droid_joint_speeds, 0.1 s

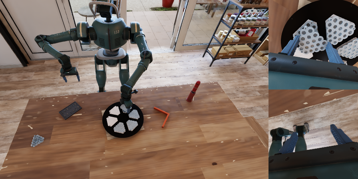R joints 67 79 -74 127 -98 87 45, 341 -320 123, 0 0 -100, 5 -100 0, 92. L joints 86 12 -106 50 -82 75 -33, 599 113 66, 0 0 -100, 94 33 0, 74. Torso joints 361. Base. Camera 1217 85 983, -65 9 -75, 9 100 4

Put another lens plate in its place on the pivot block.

[0.00, 0.01, 0.00, 0.02, 0.00, 0.00, 0.01, 0.17, 0.01, 0.02, 0.00, 0.04, 0.00, 0.00, 0.02, 0.37, 0.000, 0.019, -0.177, 0.21]
